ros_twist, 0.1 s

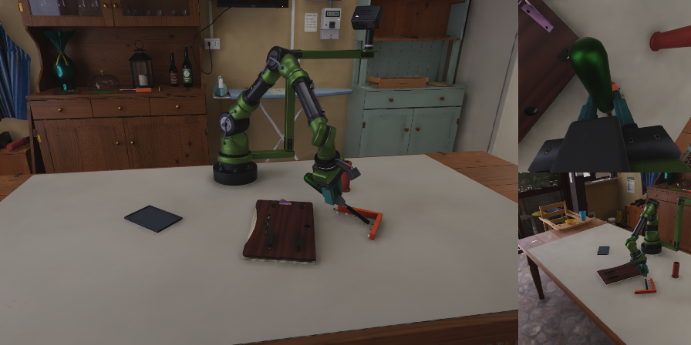R 360 262 69, -27 29 -92, -58 71 40, 32. Camera 1257 -93 507, -92 14 -36, 15 99 0

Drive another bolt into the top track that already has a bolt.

twist: {linear: {x: -0.003, y: 0.003, z: 0.002}, angular: {x: -0.24, y: -0.33, z: 0.25}}
gripper: {position: 0.022}
